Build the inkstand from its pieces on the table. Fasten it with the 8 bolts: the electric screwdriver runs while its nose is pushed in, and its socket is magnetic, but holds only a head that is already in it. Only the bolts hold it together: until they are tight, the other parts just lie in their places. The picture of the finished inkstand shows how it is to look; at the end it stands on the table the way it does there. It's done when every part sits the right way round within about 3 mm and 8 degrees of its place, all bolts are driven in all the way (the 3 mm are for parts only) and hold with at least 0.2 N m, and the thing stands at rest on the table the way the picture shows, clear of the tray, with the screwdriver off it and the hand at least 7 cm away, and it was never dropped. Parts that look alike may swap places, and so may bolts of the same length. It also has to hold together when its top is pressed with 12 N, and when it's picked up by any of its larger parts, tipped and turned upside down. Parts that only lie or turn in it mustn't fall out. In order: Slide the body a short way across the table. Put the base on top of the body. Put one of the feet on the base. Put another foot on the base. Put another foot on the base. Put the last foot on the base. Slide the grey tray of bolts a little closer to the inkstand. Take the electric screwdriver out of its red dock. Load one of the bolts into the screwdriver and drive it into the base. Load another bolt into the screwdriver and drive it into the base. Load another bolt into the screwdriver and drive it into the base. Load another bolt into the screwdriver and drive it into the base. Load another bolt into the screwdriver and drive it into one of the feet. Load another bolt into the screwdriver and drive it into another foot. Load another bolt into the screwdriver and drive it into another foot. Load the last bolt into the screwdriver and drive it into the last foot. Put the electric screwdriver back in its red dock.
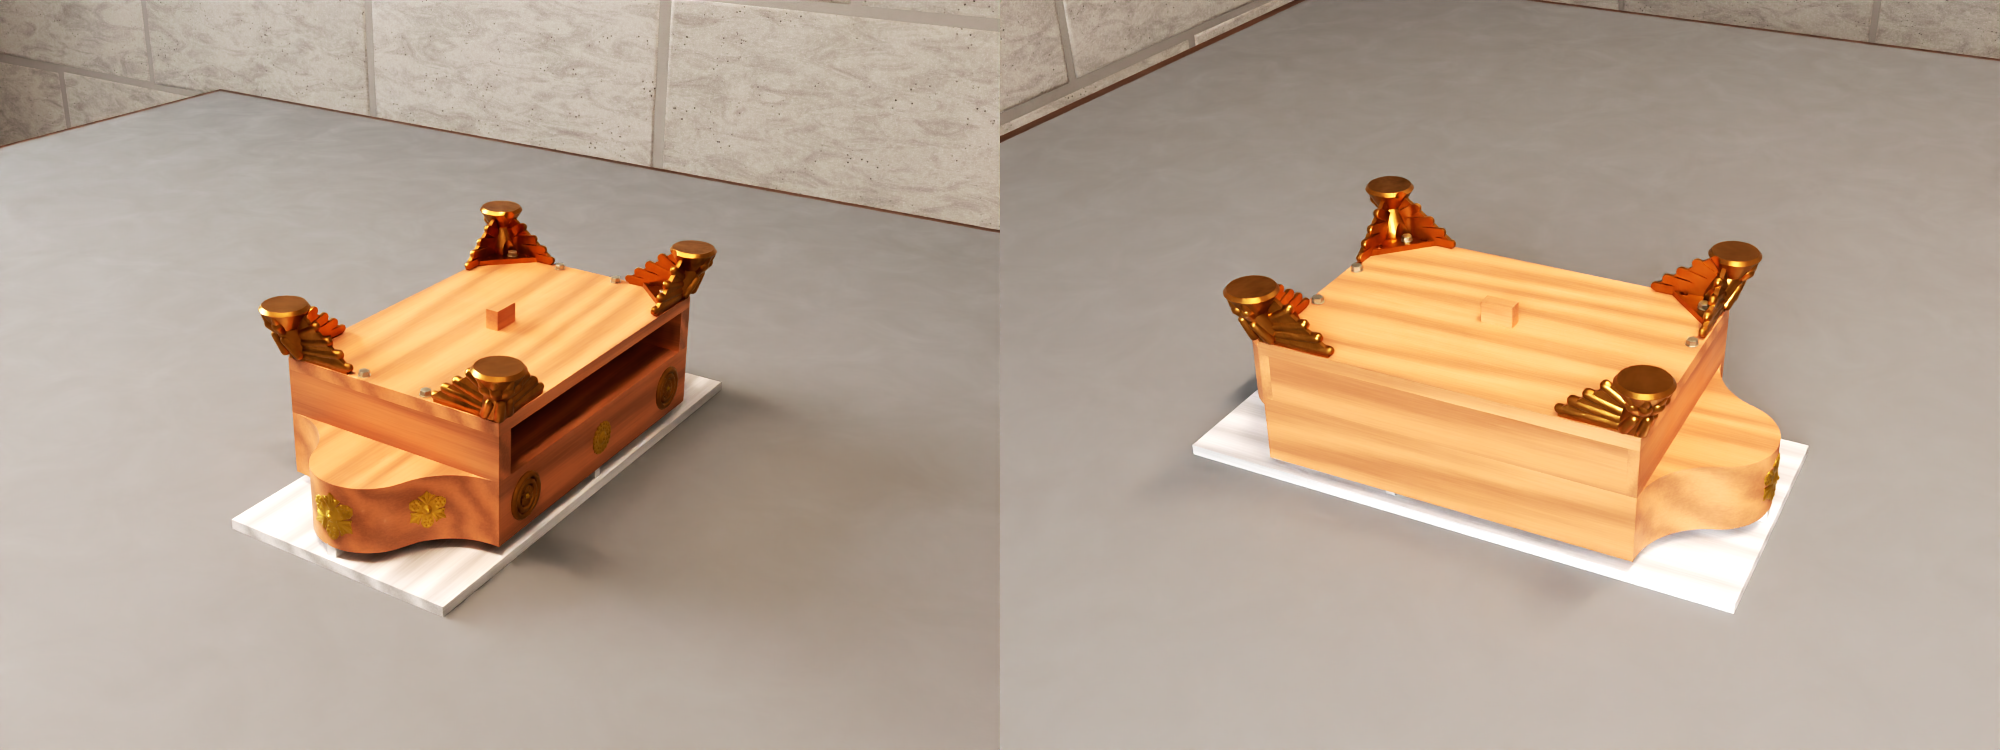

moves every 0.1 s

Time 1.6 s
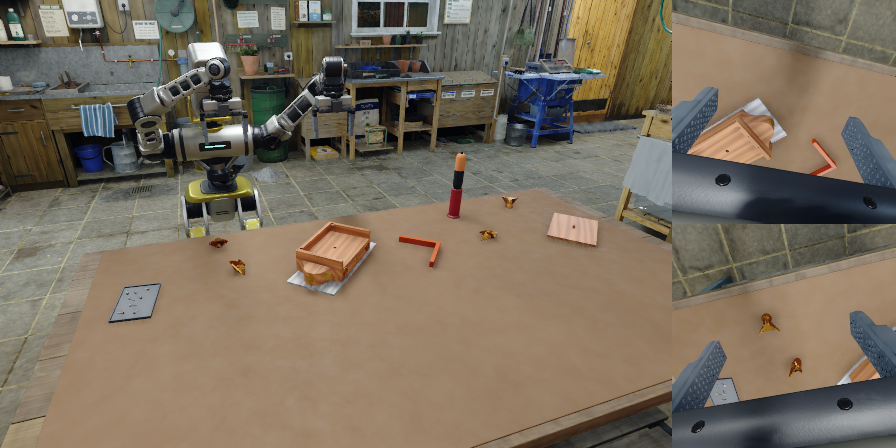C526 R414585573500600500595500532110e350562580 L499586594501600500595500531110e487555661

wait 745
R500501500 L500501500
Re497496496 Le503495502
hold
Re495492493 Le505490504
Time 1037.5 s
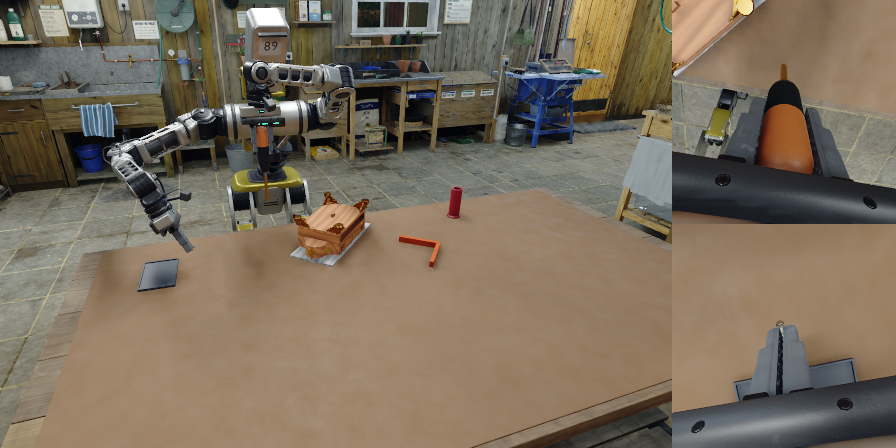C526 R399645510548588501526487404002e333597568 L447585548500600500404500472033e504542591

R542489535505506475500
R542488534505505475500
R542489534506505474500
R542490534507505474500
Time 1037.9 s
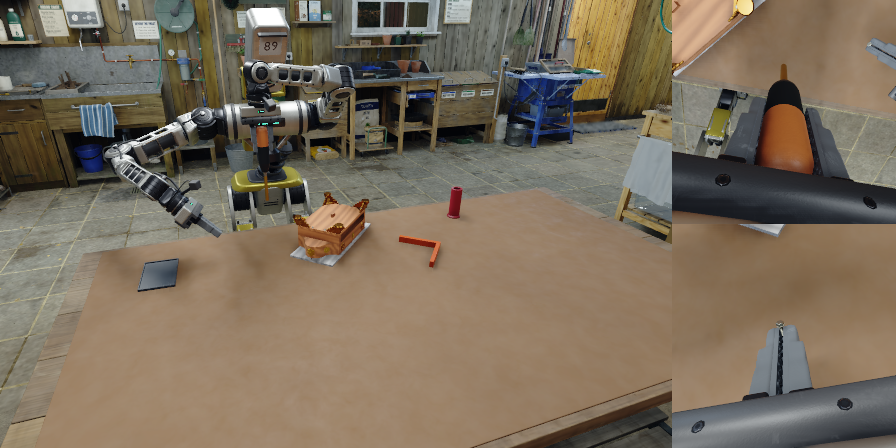C526 R417640524576564502513488402002e327599576 L447585548500600500404500472033e504542591

R542490534507504475500
R542490533507504475500
R541488533507504475500e501517509
R538488530506503478500
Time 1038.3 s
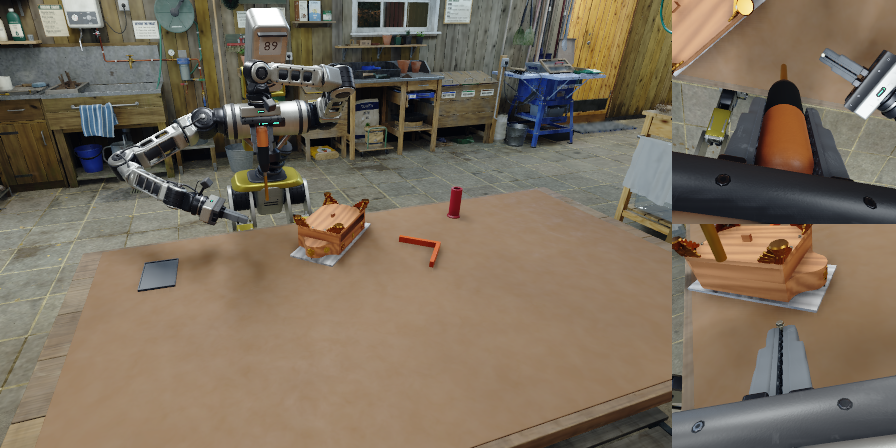C526 R435635539594533502504495400002e326606581 L447585548500600500404500472033e504542591

R535489526505502482500
R529492519504501486500
R523494512503500491500
R516496506501500495500
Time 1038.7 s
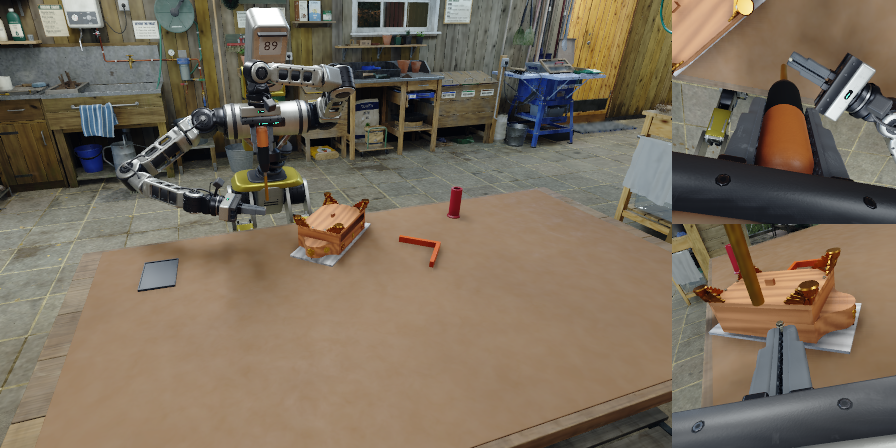C526 R446632546599515502503500400002e330615582 L447585548500600500404500472033e504542591

R510497503
R504499501500500500500
hold
R500500500
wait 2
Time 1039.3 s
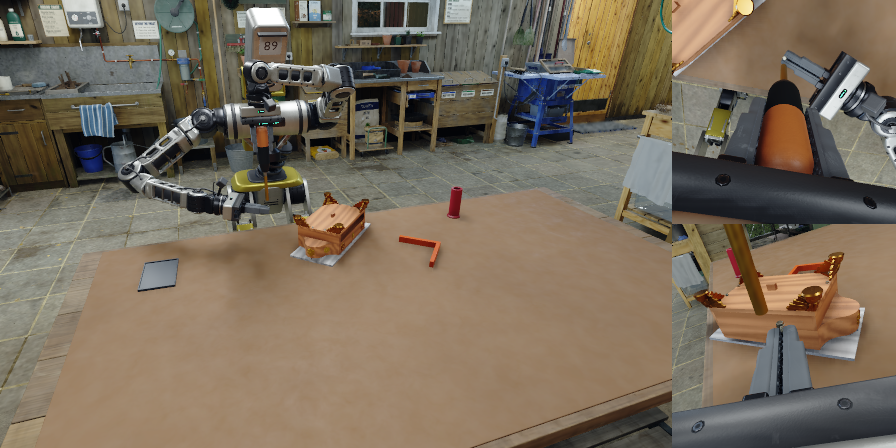C526 R448632546599514502502500400002e331616581 L447585548500600500404500472033e504542591

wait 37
L500500499
L500501498
L501502496
L501503495
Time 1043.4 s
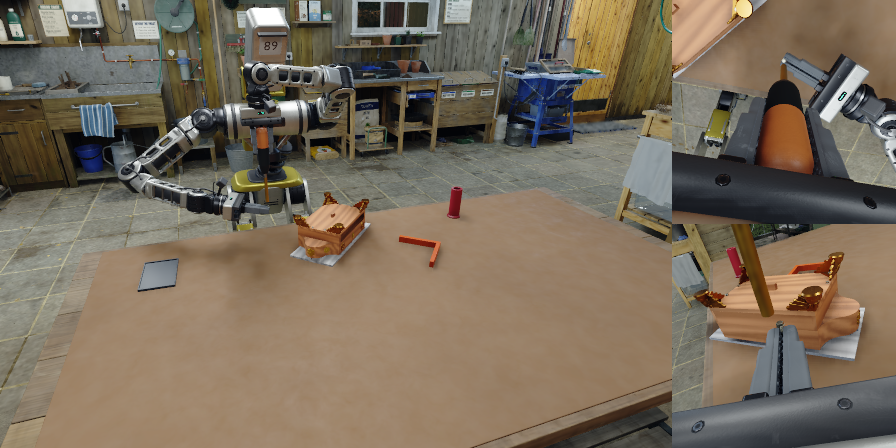C526 R448632546599514502502500400002e331616581 L447586547500600500404500471033e504542590

L501504495
L501504497
R500499500 L501505498
L501506499
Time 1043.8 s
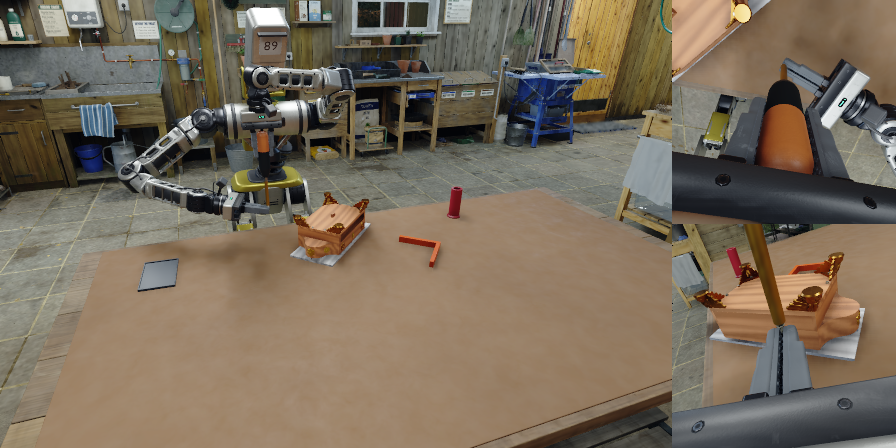C526 R448631546599514502502500400002e331616581 L447588546500600500404500472033e504544590

L501506500
L500506500
L500506500
L500506500
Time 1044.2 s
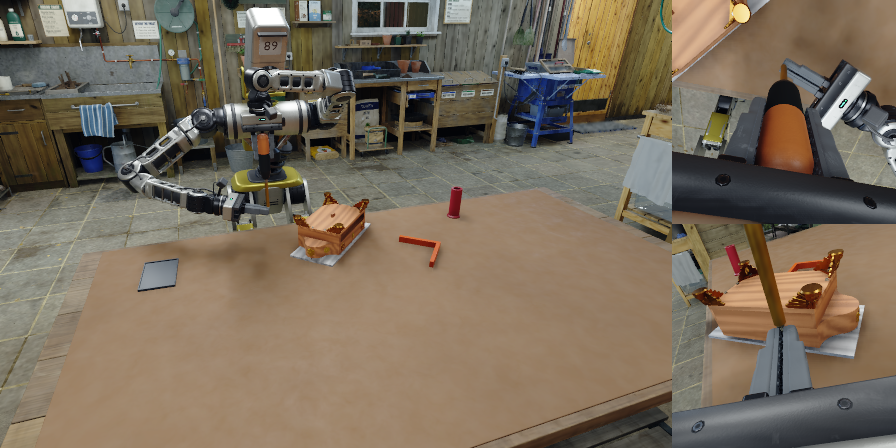C526 R448632546599515502502500400002e331616581 L447589546500600500404500471033e504544589

L500506501
hold
L499503500
hold
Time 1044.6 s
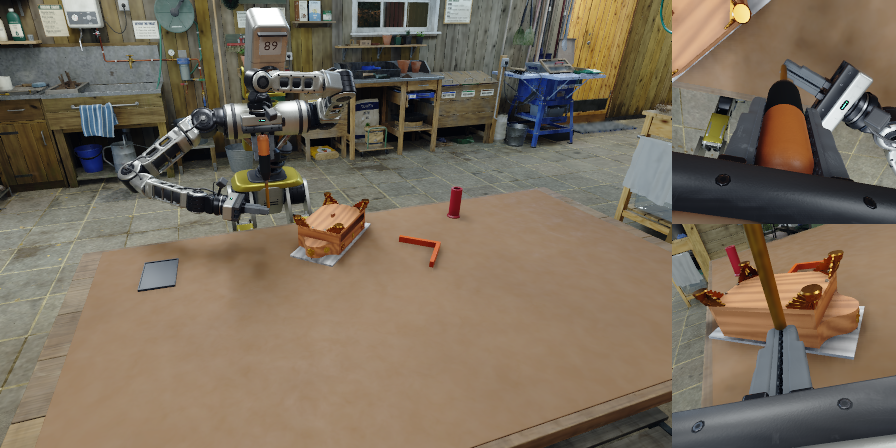C526 R448632546599515502502500400002e331616581 L447590546500600500404500471033e505545589

L500503500
hold
hold
L499501500
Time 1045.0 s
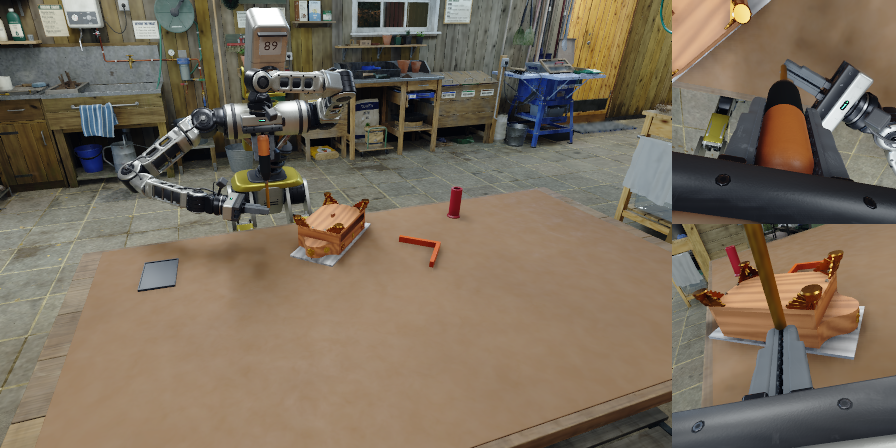C526 R448632546599515502502500400002e331616581 L448590546500600500404500471033e505545589

L499500500
L499498501
hold
L500500501
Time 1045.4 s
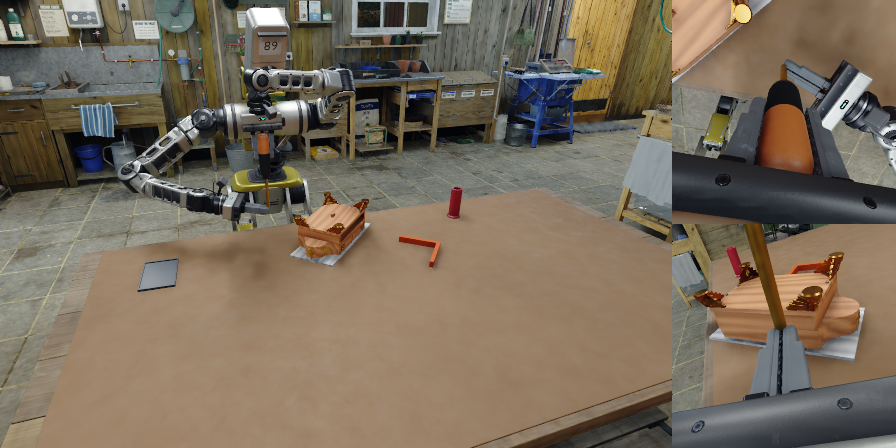C526 R448631546599515502502500400001e331616581 L447589546500600500404500471033e504544589

hold
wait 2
L499500500
hold
hold
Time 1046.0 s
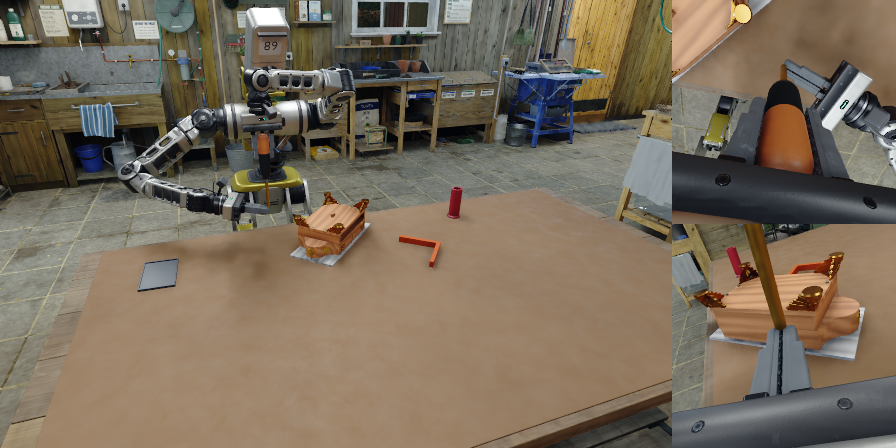C526 R448631546599515502502500400001e331616581 L447589546500600500404500472033e504544589

hold
hold
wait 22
R500500500500500500514
R500500500500500500506
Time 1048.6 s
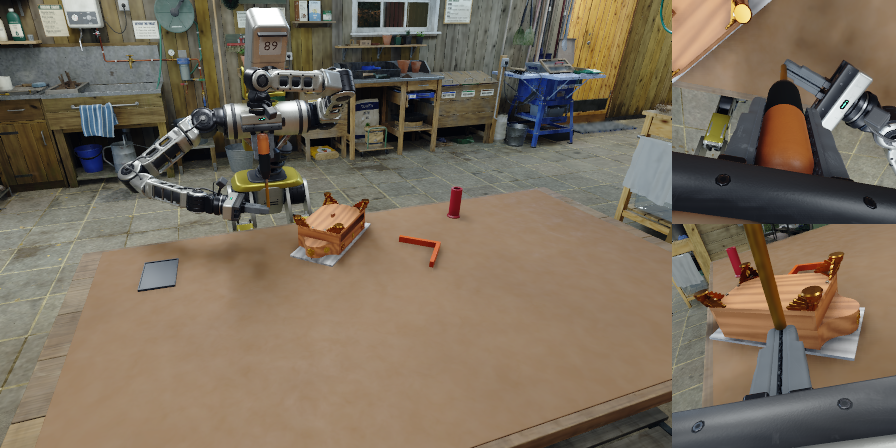C526 R448632546599515502502500400008e331616581 L447589546500600500404500472033e504544589

hold
hold
R500500500500500500505
R499500500
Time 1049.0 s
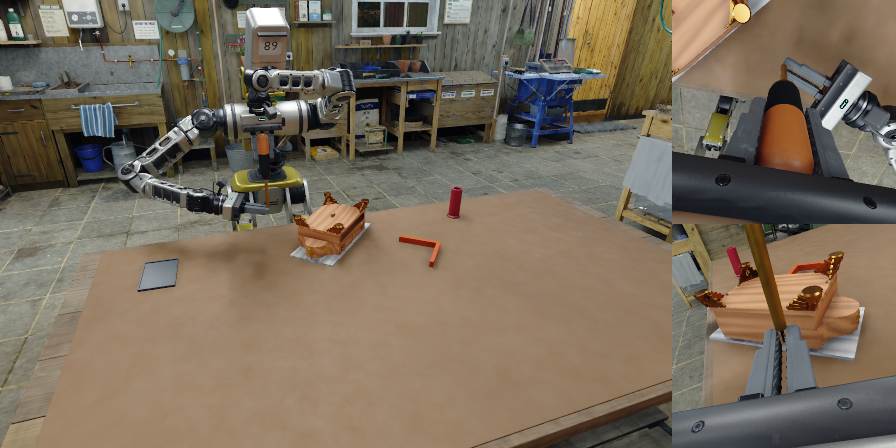C526 R448631546599515502502500400007e331616581 L447590546500600500404500472033e504544589

R497500501500500500510
R493500501 L500497500
R490500500500500500508 L501495501
R488500500 L504492503
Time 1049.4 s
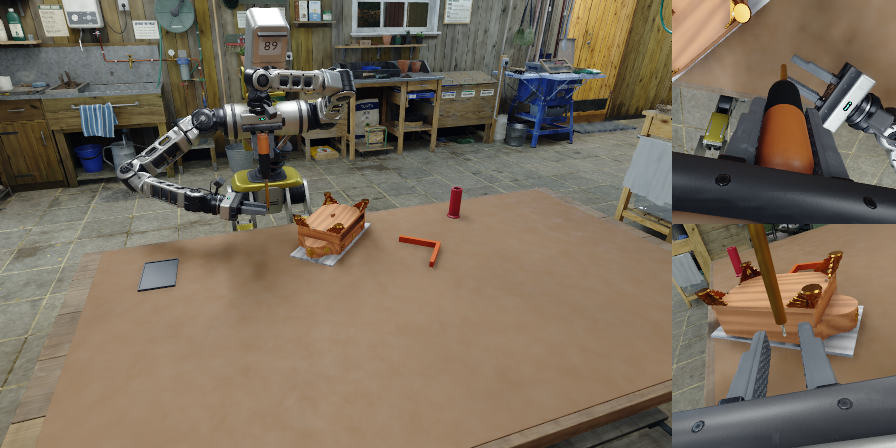C526 R445631546599515502502500400025e330615582 L447589546500600500404500472033e504544589

R488500501500500500504 L510490506
R490500501 L517490512
R492499500 L524492518
L533495523
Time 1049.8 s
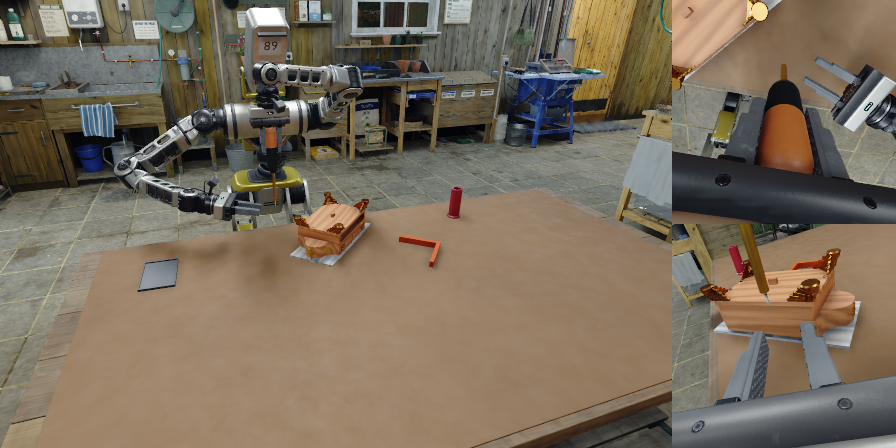C526 R441631546599515502502500400029e327614585 L454586551500600499404500472033e512542593

R499500500 L539496526
L543496527e542499527
L544496528
L543496528
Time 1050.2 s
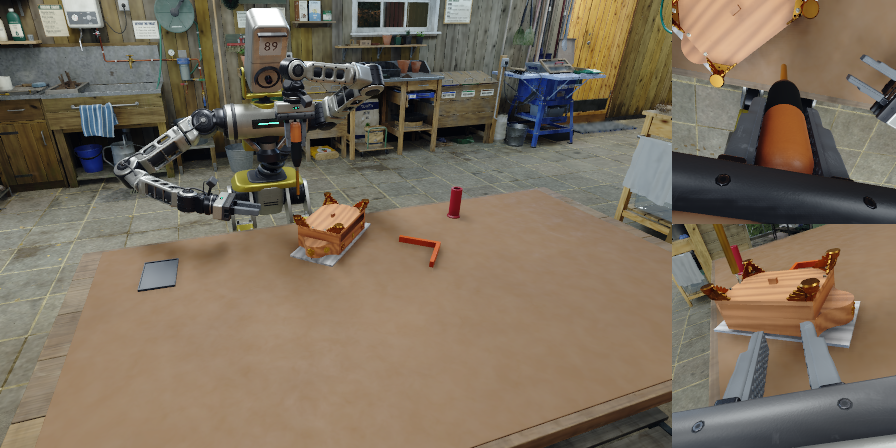C526 R441631546599515502502500400029e327614585 L472584562500600499404499471033e530542604

L541497527
L538499526
L535502526
L528506522
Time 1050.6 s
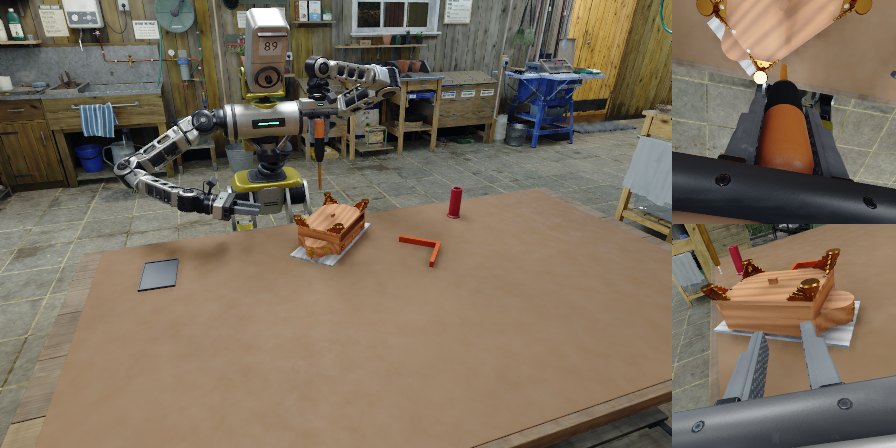C526 R441631546599515502502500400029e327614585 L487584572500600499404500471033e545546617

L521509517
L513513511
L506515506e507505508
L503512502
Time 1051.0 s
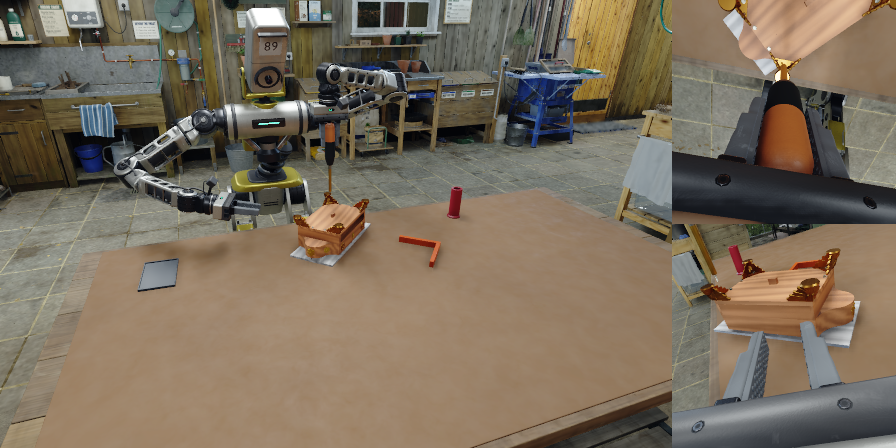C526 R441631546599515502502500400029e327614585 L495590579500600500404500472033e551550623

L501506500
L500502500
L500500500
hold
hold
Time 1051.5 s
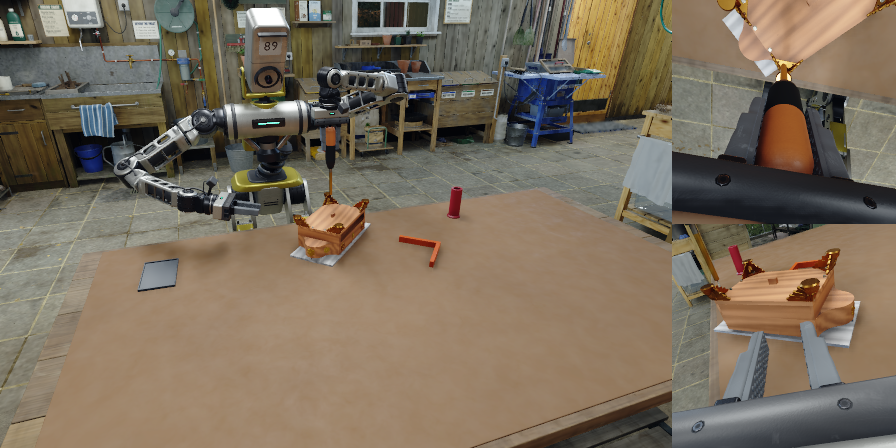C526 R441631546599515502502500400029e327614585 L496592579500600500404500472033e551551623

hold
hold
hold
hold
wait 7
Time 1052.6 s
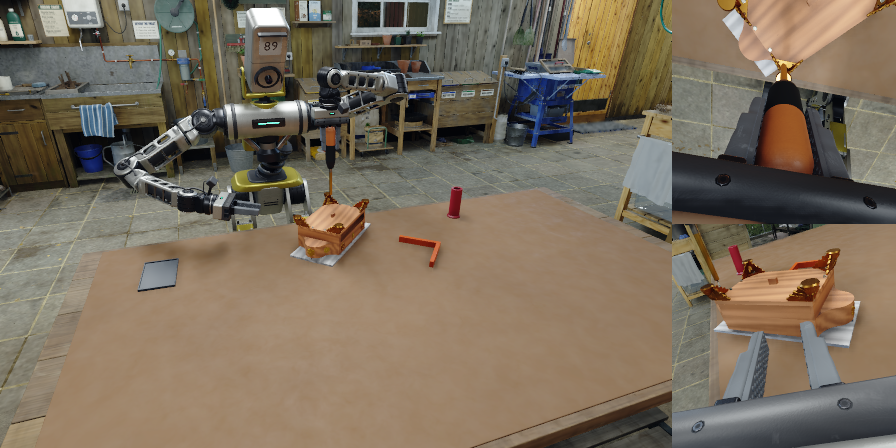C526 R441631546599515502502500400029e327614585 L496592579500600500404500472033e551551623

hold
hold
hold
hold
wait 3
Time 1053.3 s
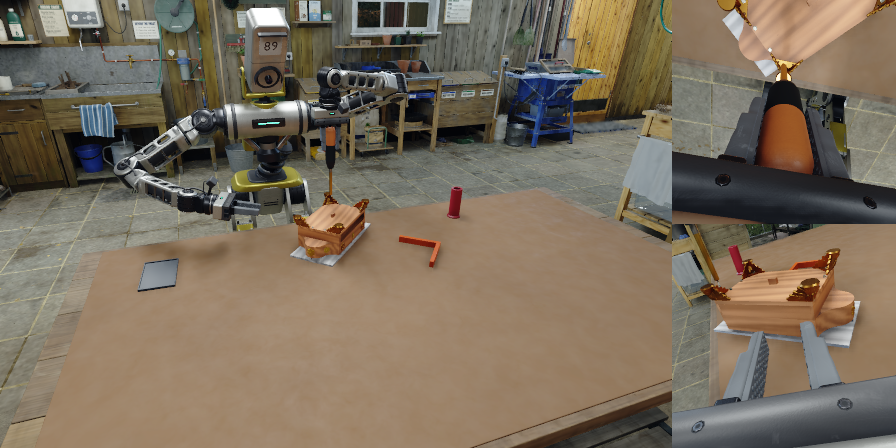C526 R441631546599515502502500400029e327614585 L496592579500600500404500472033e551551623

hold
hold
hold
hold
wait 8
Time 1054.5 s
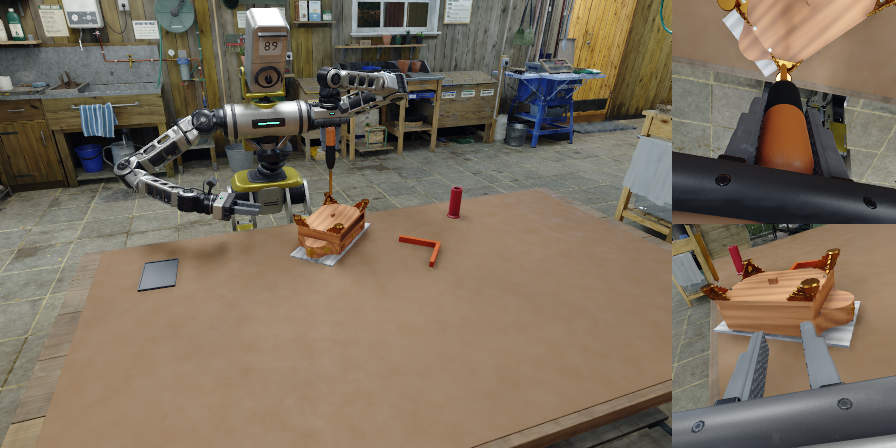C526 R441631546599515502502500400029e327614585 L496592579500600500404500472033e551551623

hold
hold
hold
hold
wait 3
